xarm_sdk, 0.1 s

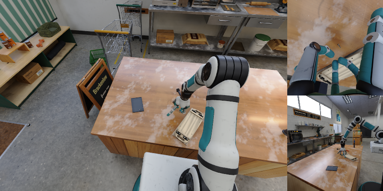R 582 -2 62, 0 0 -100, -54 -84 0, 17, tips 0 -17 132, 112 -36 130, 9 13 132, -9 13 133, -110 -36 132. Base. Camera 18 198 900, 61 9 -78, 15 -99 0
arm.set_servo_cartesian([581.8, -2.4, 61.6, -179.9, 0.1, -32.6])
arm.set_gripper_position(90)
arm.move_thumb(0.0, -16.8, 132.4)
arm.move_index(112.1, -36.4, 129.9)
arm.move_middle(9.2, 13.3, 132.2)
arm.move_ring(-9.2, 13.3, 132.7)
arm.move_little(-109.7, -35.5, 132.0)
base.move(0.0, 0.0, 0.0)

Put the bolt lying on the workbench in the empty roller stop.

arm.set_servo_cartesian([582.4, -3.0, 58.2, -180.0, 0.1, -32.8])
arm.set_gripper_position(91)
arm.move_thumb(0.0, -16.7, 132.4)
arm.move_index(113.4, -36.9, 129.4)
arm.move_middle(9.4, 13.9, 132.4)
arm.move_ring(-9.5, 13.0, 133.2)
arm.move_little(-113.2, -36.6, 128.5)
base.move(0.0, 0.1, 0.0)
